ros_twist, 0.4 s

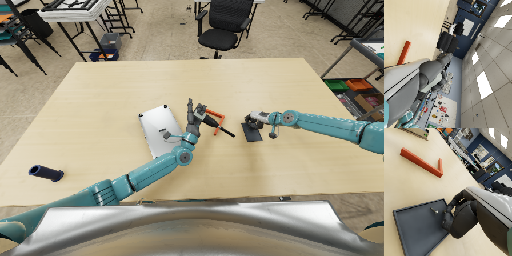R 525 -323 759, 8 6 -99, 83 55 10, 0, tips 18 38 106, 20 52 108, 7 44 69. L 484 -60 990, 38 -48 79, -86 13 49, 0, tips 66 -94 80, 21 -40 76, 5 -37 73. Base. Head -1 58. Camera 131 -1 1367, 53 -1 -85, -2 -100 0

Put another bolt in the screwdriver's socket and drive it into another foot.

right_twist: {linear: {x: 0.000, y: 0.000, z: 0.000}, angular: {x: 0.00, y: 0.00, z: 0.00}}
right_gripper: {position: 0.000}
right_thumb: {thumb_x: 0.000, thumb_y: 0.000, thumb_z: 0.000}
right_index: {index_x: 0.000, index_y: 0.000, index_z: 0.000}
right_middle: {middle_x: 0.000, middle_y: 0.000, middle_z: -0.012}
left_twist: {linear: {x: 0.000, y: 0.000, z: 0.000}, angular: {x: 0.00, y: 0.00, z: 0.00}}
left_gripper: {position: 0.000}
left_thumb: {thumb_x: 0.000, thumb_y: 0.000, thumb_z: 0.000}
left_index: {index_x: 0.000, index_y: 0.000, index_z: 0.000}
left_middle: {middle_x: 0.000, middle_y: 0.000, middle_z: 0.000}
cmd_vel: {linear: {x: 0.000, y: 0.000}, angular: {z: 0.000}}
head: {pan: 0.00, tilt: 0.00}
